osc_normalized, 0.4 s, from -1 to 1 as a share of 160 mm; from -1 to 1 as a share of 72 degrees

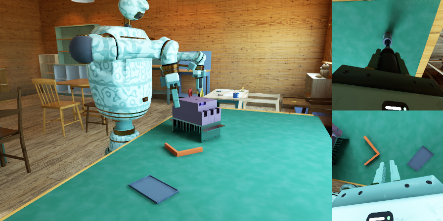R 452 -289 251, 15 7 -99, 43 -90 0, 14. L 290 549 199, 1 -1 -100, 25 97 0, 37. Base. Camera 800 -1144 445, -41 88 -23, 91 41 -1

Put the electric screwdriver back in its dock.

[0.000, 0.000, 0.000, 0.000, 0.000, 0.000, 0.75, -0.001, 0.001, -0.284, 0.000, 0.000, 0.000, 0.51, 0.000, 0.000, 0.000]
